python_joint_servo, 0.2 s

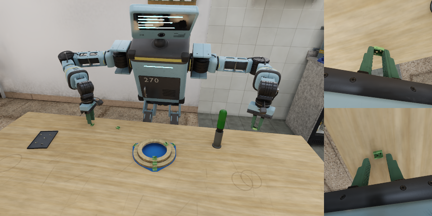R joints 102 86 -93 133 -105 76 -42, 341 -377 35, 0 0 -100, 100 2 0, 34. L joints 96 93 -71 108 90 -86 -15, 390 535 116, 0 0 -100, -50 -86 0, 19. Torso joints 371. Base. Camera 1271 146 656, -88 -9 -47, -12 99 2
right.servo_j([1.787, 1.497, -1.622, 2.313, -1.834, 1.328, -0.734])
right.gripper.move(0.034)
left.servo_j([1.681, 1.619, -1.233, 1.878, 1.570, -1.497, -0.265])
left.gripper.move(0.019)
torso.move(0.371)
base.move(0.000, 0.000, 0.000)

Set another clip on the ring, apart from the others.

left.servo_j([1.736, 1.613, -1.136, 1.871, 1.612, -1.647, -0.265])
left.gripper.move(0.000)
